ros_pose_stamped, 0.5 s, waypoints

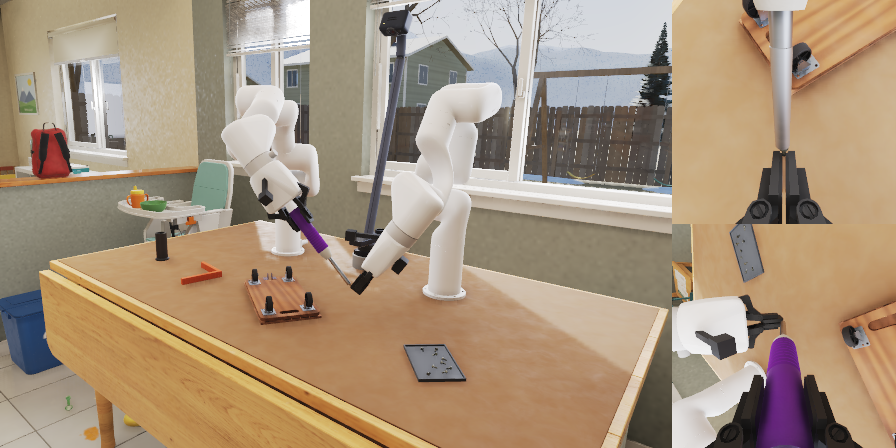R 476 132 262, -28 56 -78, 33 -71 -63, 31. L 406 275 109, 24 -52 -82, -91 -42 0, 2. Camera 1305 929 500, -76 -62 -21, -64 77 2
right_pose: {position: {x: 0.4757, y: 0.1319, z: 0.2616}, orientation: {x: -0.920, y: -0.207, z: 0.078, w: 0.323}}
right_gripper: {position: 0.0310}
left_pose: {position: {x: 0.4055, y: 0.2749, z: 0.1090}, orientation: {x: 0.805, y: -0.512, z: 0.251, w: 0.161}}
left_gripper: {position: 0.0022}

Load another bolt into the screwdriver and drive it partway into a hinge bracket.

right_pose: {position: {x: 0.4756, y: 0.1316, z: 0.2609}, orientation: {x: -0.920, y: -0.207, z: 0.080, w: 0.323}}
right_gripper: {position: 0.0000}
left_pose: {position: {x: 0.4087, y: 0.2733, z: 0.1115}, orientation: {x: 0.805, y: -0.512, z: 0.252, w: 0.162}}
left_gripper: {position: 0.0006}
